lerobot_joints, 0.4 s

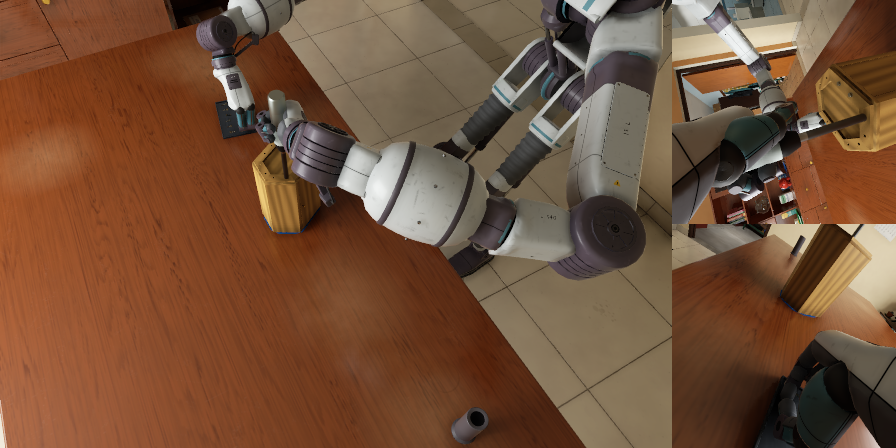R joints 67 50 -41 88 92 -73 -62, 713 -295 2, 0 2 -100, 16 99 2, 0, tips 24 49 133, 28 66 135, 9 55 93. L joints 99 47 -64 96 -54 52 51, 797 42 318, 65 -63 -43, 72 70 6, 0, tips 82 -119 97, 31 -45 92, 7 -40 76. Torso joints 415. Base. Camera 962 710 1008, -26 -49 -83, -89 46 1
{"right_j1.pos": 67.1, "right_j2.pos": 50.3, "right_j3.pos": -41.2, "right_j4.pos": 88.2, "right_j5.pos": 92.5, "right_j6.pos": -72.9, "right_j7.pos": -61.7, "right_grip.pos": 0, "right_thumb_x.pos": 24.2, "right_thumb_y.pos": 49.4, "right_thumb_z.pos": 133.4, "right_index_x.pos": 27.8, "right_index_y.pos": 66.5, "right_index_z.pos": 135.1, "right_middle_x.pos": 8.8, "right_middle_y.pos": 54.5, "right_middle_z.pos": 92.6, "left_j1.pos": 99.4, "left_j2.pos": 46.8, "left_j3.pos": -64.5, "left_j4.pos": 96.4, "left_j5.pos": -54.0, "left_j6.pos": 51.5, "left_j7.pos": 51.0, "left_grip.pos": 0, "left_thumb_x.pos": 82.5, "left_thumb_y.pos": -118.8, "left_thumb_z.pos": 97.2, "left_index_x.pos": 30.8, "left_index_y.pos": -45.1, "left_index_z.pos": 92.5, "left_middle_x.pos": 7.1, "left_middle_y.pos": -39.7, "left_middle_z.pos": 75.7, "t1.pos": 415.3, "forward.pos": 0.0, "left.pos": 0.0, "turn_left.pos": 0.0}

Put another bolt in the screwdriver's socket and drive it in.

{"right_j1.pos": 67.0, "right_j2.pos": 50.2, "right_j3.pos": -41.3, "right_j4.pos": 88.0, "right_j5.pos": 92.4, "right_j6.pos": -72.8, "right_j7.pos": -62.0, "right_grip.pos": 0, "right_thumb_x.pos": 24.7, "right_thumb_y.pos": 52.8, "right_thumb_z.pos": 131.3, "right_index_x.pos": 28.4, "right_index_y.pos": 63.1, "right_index_z.pos": 133.5, "right_middle_x.pos": 8.8, "right_middle_y.pos": 54.5, "right_middle_z.pos": 87.0, "left_j1.pos": 98.8, "left_j2.pos": 46.8, "left_j3.pos": -64.3, "left_j4.pos": 96.4, "left_j5.pos": -53.9, "left_j6.pos": 51.1, "left_j7.pos": 50.2, "left_grip.pos": 0, "left_thumb_x.pos": 82.7, "left_thumb_y.pos": -118.0, "left_thumb_z.pos": 98.3, "left_index_x.pos": 31.9, "left_index_y.pos": -46.7, "left_index_z.pos": 86.1, "left_middle_x.pos": 7.3, "left_middle_y.pos": -45.2, "left_middle_z.pos": 69.7, "t1.pos": 414.9, "forward.pos": -0.1, "left.pos": 0.1, "turn_left.pos": 0.0}
